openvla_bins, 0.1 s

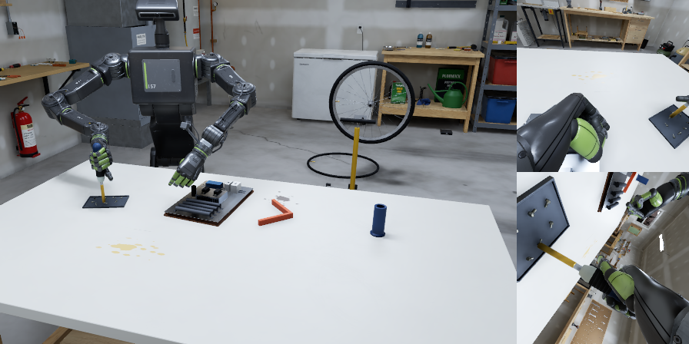R -588 -4 1572, -40 56 -72, 92 22 -34, 0, tips 65 97 77, 21 31 75, 5 28 63, -11 28 59, -27 38 70. L -307 39 1611, -62 66 41, 11 -45 89, 0, tips 21 -44 80, 17 -47 124, 6 -44 74, -10 -40 66, -22 -38 60. Base. Camera 1476, 0 -93 -36

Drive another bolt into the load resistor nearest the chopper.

128 128 128 128 128 128 1 128 128 128 128 128 128 128 128 128 128 128 128 128 128 128 128 128 128 128 128 128 0 128 128 128 128 128 128 128 128 128 128 128 128 128 128 128 128 128 128
